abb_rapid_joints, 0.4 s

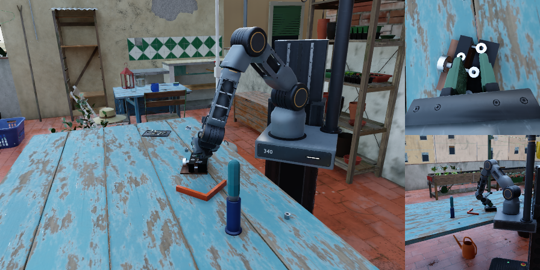R joints 31 40 118 -61 58 -25, 289 -300 833, -55 -54 -64, -71 71 0, 24. Torso joints 472. Base. Camera 1260 194 1277, -85 -42 -32, -44 90 -3
MoveAbsJ [31.0,39.9,118.5,-60.9,57.9,-24.9], vmax, fine, tool0;
g_MoveTo 24.0;
Set_torso [472.3];
Set_base [0.0,0.0,0.0];

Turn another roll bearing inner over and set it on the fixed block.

MoveAbsJ [26.4,30.4,121.6,-49.2,55.6,-37.0], vmax, fine, tool0;
g_MoveTo 28.0;
Set_base [0.2,0.0,0.0];
